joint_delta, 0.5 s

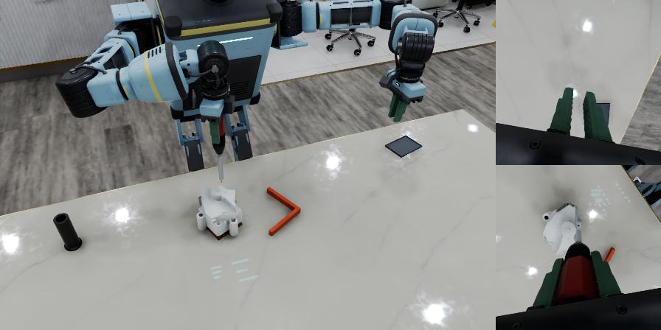R joints 116 32 -78 111 98 -102 21, 429 -110 296, 0 0 -100, -86 51 0, 33. L joints 130 68 -101 100 -83 93 -60, 479 410 267, 0 -1 -100, -100 2 0, 15. Torso joints 439. Camera 1219 -309 910, -70 25 -67, 34 94 0

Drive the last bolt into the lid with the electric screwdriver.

R496494497502495504506487
